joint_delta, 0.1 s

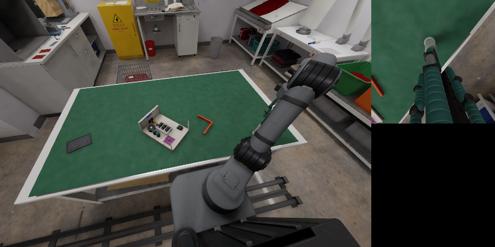R joints 58 -3 28 84 -23 80 -62, 372 -456 207, 0 0 -100, -27 -96 0, 56. Torso joints 706. Base. Camera 12 153 772, 58 -13 -80, -22 -98 0

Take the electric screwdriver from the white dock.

R496505520556534404530500 B500500500
